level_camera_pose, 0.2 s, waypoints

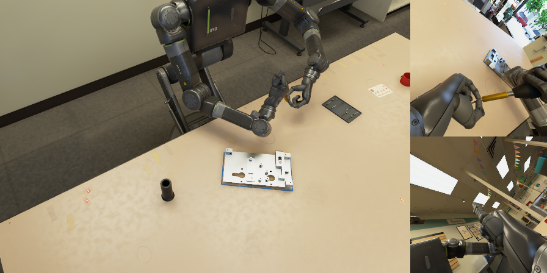R 258 809 1001, -21 -38 90, 85 -53 -3, 0, tips 67 94 79, 21 47 84, 5 41 80, -12 37 76, -29 47 77. L 345 973 1001, -91 35 -24, -38 -43 82, 0, tips 17 -38 106, 19 -52 108, 6 -44 69, -10 -41 62, -21 -40 56. Base. Camera 1057, 0 77 64, 100 0 0
R565702500479462590585447497000t500500500i500500500m500500500r500500500l500500500 L586743500409535476462457582000t500500500i500500500m500500500r500500500l500500500 B500500500

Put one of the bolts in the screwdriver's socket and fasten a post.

R565702500479462590584446497000t497501501i500499495m501501495r500500495l500499498 L586743500406532487472453583000t500499500i500503498
